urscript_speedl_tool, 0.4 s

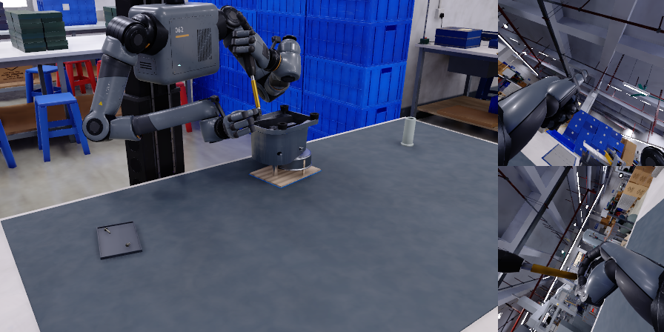R 30 343 1183, 90 -37 -23, -28 -9 -96, 0, tips 17 39 107, 24 52 109, 6 44 68, -13 41 61. L -70 170 1292, -100 -9 0, -5 58 81, 0, tips 68 -95 79, 24 -33 67, 6 -30 61, -12 -29 55. Base. Camera 613, 0 39 92, 100 0 0

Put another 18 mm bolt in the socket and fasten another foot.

speedl(in_tool([0.006, 0.009, -0.002, 0.00, 0.00, 0.00]), a=5) # right
rq_move(255) # right
set_thumb([0.000, 0.000, 0.000]) # right
set_index([0.000, 0.000, 0.000]) # right
set_middle([0.000, 0.000, 0.000]) # right
set_ring([0.000, 0.000, 0.000]) # right
speedl(in_tool([0.000, 0.000, 0.000, 0.00, 0.00, 0.00]), a=5) # left
rq_move(255) # left
set_thumb([0.000, 0.000, 0.000]) # left
set_index([0.000, 0.000, 0.000]) # left
set_middle([0.000, 0.000, 0.000]) # left
set_ring([0.000, 0.000, 0.000]) # left
set_base([0.000, 0.000, 0.000])
